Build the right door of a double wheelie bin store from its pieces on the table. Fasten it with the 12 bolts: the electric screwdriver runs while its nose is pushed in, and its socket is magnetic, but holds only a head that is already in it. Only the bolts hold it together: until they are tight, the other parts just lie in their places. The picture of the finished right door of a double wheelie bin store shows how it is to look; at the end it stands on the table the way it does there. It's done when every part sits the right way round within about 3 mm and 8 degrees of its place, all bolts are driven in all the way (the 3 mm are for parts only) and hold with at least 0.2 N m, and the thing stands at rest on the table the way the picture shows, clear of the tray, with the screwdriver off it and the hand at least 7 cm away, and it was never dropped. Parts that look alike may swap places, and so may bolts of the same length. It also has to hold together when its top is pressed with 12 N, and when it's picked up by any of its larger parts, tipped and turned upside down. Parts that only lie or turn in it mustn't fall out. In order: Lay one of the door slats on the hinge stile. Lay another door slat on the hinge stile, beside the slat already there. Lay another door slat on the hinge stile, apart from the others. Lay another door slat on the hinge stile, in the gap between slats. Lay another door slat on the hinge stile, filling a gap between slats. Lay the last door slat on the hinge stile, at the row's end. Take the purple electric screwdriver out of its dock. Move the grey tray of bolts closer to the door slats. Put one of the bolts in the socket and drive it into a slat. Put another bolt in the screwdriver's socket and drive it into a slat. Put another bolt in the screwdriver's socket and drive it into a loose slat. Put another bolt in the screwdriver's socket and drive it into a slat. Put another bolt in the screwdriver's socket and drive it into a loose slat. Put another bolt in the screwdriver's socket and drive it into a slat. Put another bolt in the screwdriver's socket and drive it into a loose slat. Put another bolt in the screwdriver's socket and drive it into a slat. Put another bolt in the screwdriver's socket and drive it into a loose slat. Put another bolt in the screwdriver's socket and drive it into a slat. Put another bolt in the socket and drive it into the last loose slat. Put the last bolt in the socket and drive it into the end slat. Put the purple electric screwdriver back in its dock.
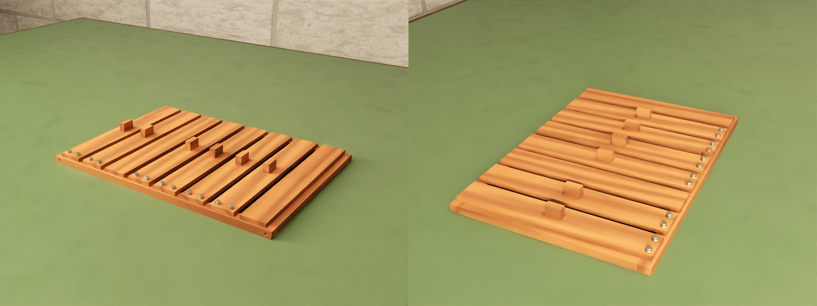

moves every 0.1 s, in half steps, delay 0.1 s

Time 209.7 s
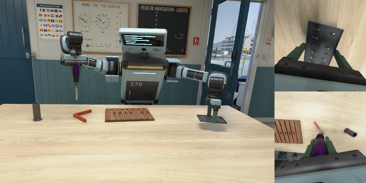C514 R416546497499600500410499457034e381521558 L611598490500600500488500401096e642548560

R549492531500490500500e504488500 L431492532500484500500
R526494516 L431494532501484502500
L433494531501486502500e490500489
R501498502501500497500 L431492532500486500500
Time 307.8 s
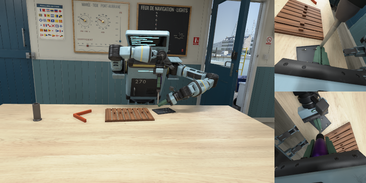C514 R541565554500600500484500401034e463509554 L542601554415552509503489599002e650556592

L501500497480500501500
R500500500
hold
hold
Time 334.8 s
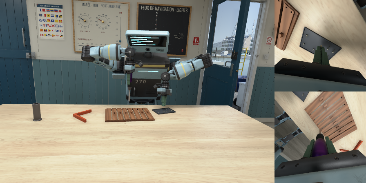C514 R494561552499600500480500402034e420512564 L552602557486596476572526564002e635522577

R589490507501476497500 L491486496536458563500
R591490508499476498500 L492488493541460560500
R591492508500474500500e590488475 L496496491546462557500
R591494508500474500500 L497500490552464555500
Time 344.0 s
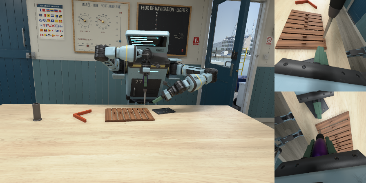C514 R512564553500600500495500400034e435511557 L527594549419558505506500600000e640544579

R415492496500524500500 L403506484499500494500
R417494495501524502500 L404510483499500494500
R415498496501526502500e424506540 L406508482498502492500e403476448
R414498494500526500500 L409508483498502492500
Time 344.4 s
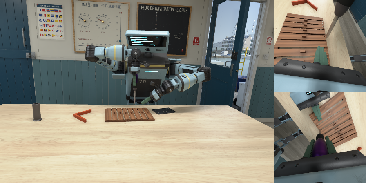C514 R496563552500600500479500402034e422512562 L509596546421561505507500600000e625541569

R411496493500526500500 L408506486499502494500
R419502494501524502500 L409508487499502494500
R428508494501520502500 L409508487499500494500e403490479
R449516496498514501500 L426516490500500496500
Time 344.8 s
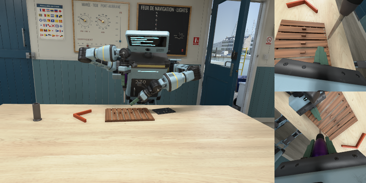C514 R476564550499600501460500408034e404517574 L487598542425566507509500600000e599539560

R478520500 L452530493499500498500
R498516501 L479536497499500498500
L495532498
R500498500 L501522502
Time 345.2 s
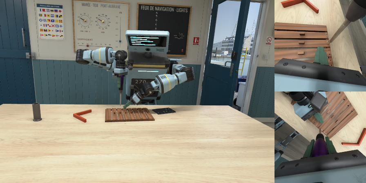C514 R473568550499600500458500409034e401519576 L480603541426567507509500600000e591542559

L501514502
L500506500
hold
hold
hold
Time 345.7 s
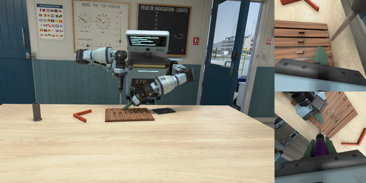C514 R473568550499600500458499409034e401519576 L480606541426567506509500600000e591544559

hold
hold
hold
hold
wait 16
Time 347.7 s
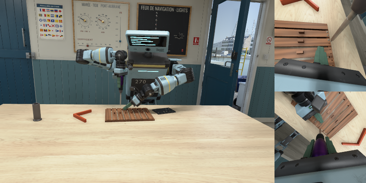C514 R473567550499600500458499409034e401519576 L480606541426567506509500600000e591544559

R500500500
R500504500
R499510503
R499516503
R499518503
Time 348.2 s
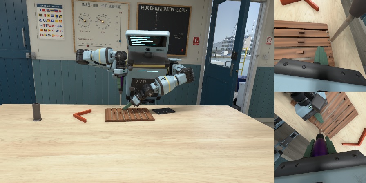C514 R473569550499600500458499409034e401520576 L480606541426567506509500600000e591544559

R499516503e500500500
R501512502
R500508500
R499504498
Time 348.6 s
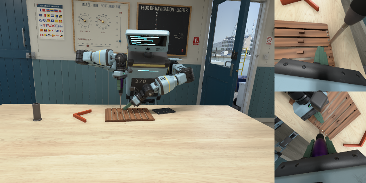C514 R473573551499600499458499409034e401520576 L480606541426567506509500600000e591544559

R499504498
hold
hold
hold
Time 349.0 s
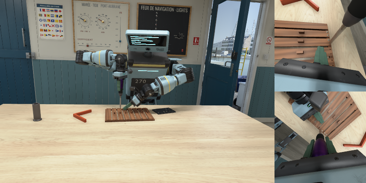C514 R473573550499600500458499409034e401521576 L480606541426567506509500600000e591544559

hold
R500502500
R500508500
R500514500
R500514500
R500514500
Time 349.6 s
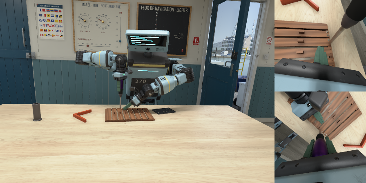C514 R473575550499600500458499409034e400522576 L480606541426567506509500600000e591544559

L500504500
R500506500
R500508500502500499500
hold
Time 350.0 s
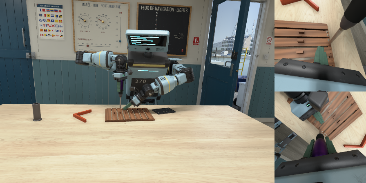C514 R473575550499600499458499409034e400522575 L480606541426567506509500600000e591544559

hold
hold
R500510500
hold
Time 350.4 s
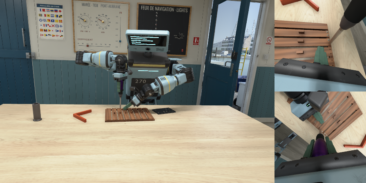C514 R473575550499600500458499409034e400522575 L480606541426567506509500600000e591544559

hold
hold
hold
R500510500
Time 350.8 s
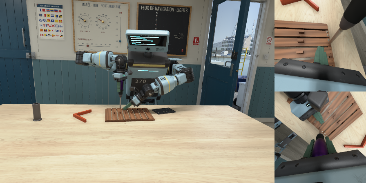C514 R473576550499600500458500409034e400522575 L480606541426567506509500600000e591544559

hold
hold
hold
hold
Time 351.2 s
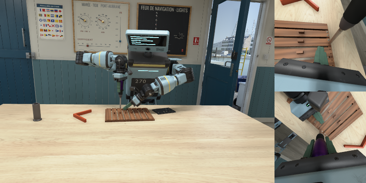C514 R473576550499600500458500409034e400522575 L480606541426567506509500600000e591544559

R500510500
hold
hold
hold
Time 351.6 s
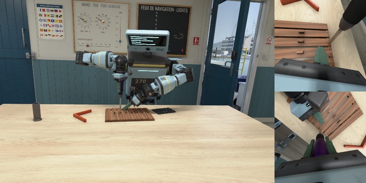C514 R473576550499600500458500409034e400522575 L480606541426567506509500600000e591544559

hold
R500510500
hold
hold
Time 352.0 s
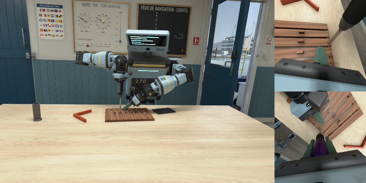C514 R473576550499600500458500409034e400522575 L480606541426567506509500600000e591544559

hold
hold
R500510500
hold
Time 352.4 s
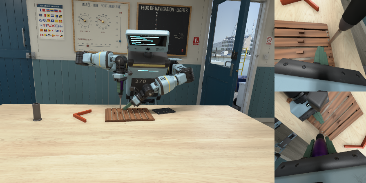C514 R473576550499600500458500409034e400522575 L480606541426567506509500600000e591544559

hold
hold
hold
hold
